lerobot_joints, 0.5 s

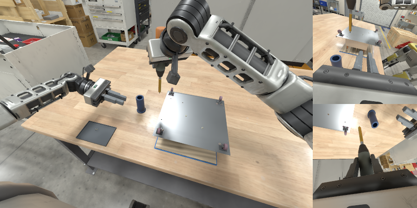R joints 76 3 -63 93 44 -87 45, 507 116 293, 57 37 -74, -53 84 1, 34. L joints 28 62 -37 82 -37 77 -95, 426 248 162, 3 -97 -25, -100 -3 0, 13. Torso joints 394. Base. Head 16 46. Camera 118 22 508, 67 19 -72, 27 -96 0
{"right_j1.pos": 76.2, "right_j2.pos": 2.5, "right_j3.pos": -63.4, "right_j4.pos": 92.8, "right_j5.pos": 44.3, "right_j6.pos": -86.6, "right_j7.pos": 45.2, "right_grip.pos": 31, "left_j1.pos": 28.2, "left_j2.pos": 61.7, "left_j3.pos": -36.7, "left_j4.pos": 82.3, "left_j5.pos": -36.7, "left_j6.pos": 77.1, "left_j7.pos": -95.1, "left_grip.pos": 12, "t1.pos": 394.1, "forward.pos": 0.0, "left.pos": 0.0, "turn_left.pos": 0.0, "pan.pos": 15.6, "tilt.pos": 45.9}

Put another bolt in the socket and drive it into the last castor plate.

{"right_j1.pos": 74.0, "right_j2.pos": 7.0, "right_j3.pos": -62.4, "right_j4.pos": 87.8, "right_j5.pos": 45.1, "right_j6.pos": -80.0, "right_j7.pos": 37.5, "right_grip.pos": 0, "left_j1.pos": 28.2, "left_j2.pos": 61.7, "left_j3.pos": -36.6, "left_j4.pos": 82.1, "left_j5.pos": -36.7, "left_j6.pos": 77.4, "left_j7.pos": -95.3, "left_grip.pos": 12, "t1.pos": 394.3, "forward.pos": 0.1, "left.pos": 0.1, "turn_left.pos": 0.0, "pan.pos": 15.8, "tilt.pos": 45.9}
